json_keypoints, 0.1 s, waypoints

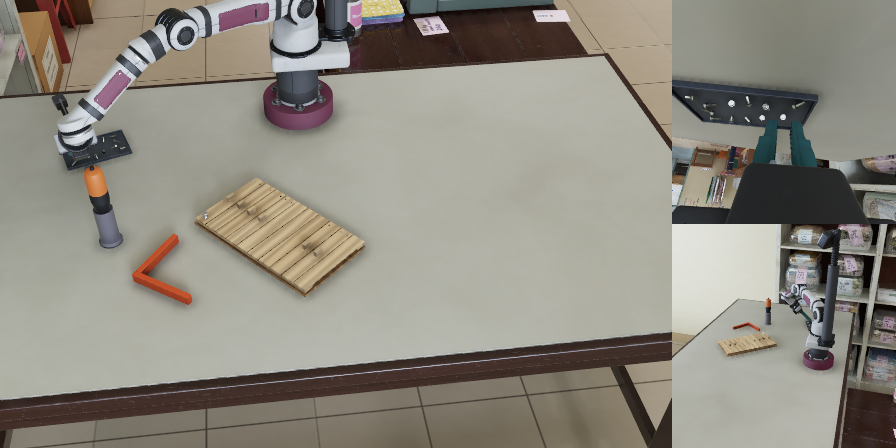R 142 -516 35, -67 -23 -70, 33 -94 -1, 13. Camera 1654 -99 1130, -73 8 -67, 12 99 -1
{"arm": {"points": [222.7, -488.7, 119.4, 136.8, -501.0, 34.9, 147.7, -532.0, 34.8]}}

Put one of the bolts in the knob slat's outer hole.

{"arm": {"points": [212.1, -497.4, 110.5, 126.0, -505.7, 25.7, 135.3, -537.2, 25.8]}}
